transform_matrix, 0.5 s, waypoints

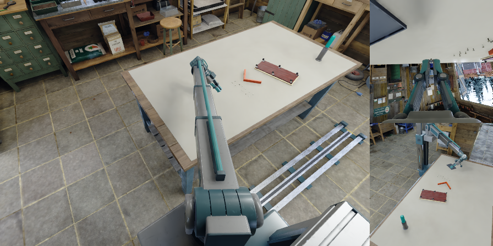R 671 -561 76, -61 -41 -68, 48 -87 9, 6. Base. Camera 18 130 902, 51 -33 -79, -54 -84 0
matrix: 0.627 0.483 -0.611 0.671 0.269 -0.871 -0.412 -0.561 -0.731 0.094 -0.676 0.076; gripper: 0.006
base: 0.000 0.000 0.000

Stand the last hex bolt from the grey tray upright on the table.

matrix: 0.965 0.154 -0.213 0.654 0.136 -0.986 -0.097 -0.683 -0.225 0.065 -0.972 0.070; gripper: 0.000
